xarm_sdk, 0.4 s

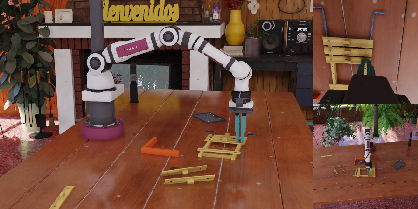R 537 -58 28, 0 0 -100, 99 -15 0, 6. Camera 556 -1611 514, -20 95 -23, 98 20 -1
arm.set_servo_cartesian([537.0, -58.2, 27.7, 179.9, -0.3, 81.4])
arm.set_gripper_position(65)

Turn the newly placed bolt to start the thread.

arm.set_servo_cartesian([537.0, -57.9, 26.7, 180.2, 0.0, 29.5])
arm.set_gripper_position(41)
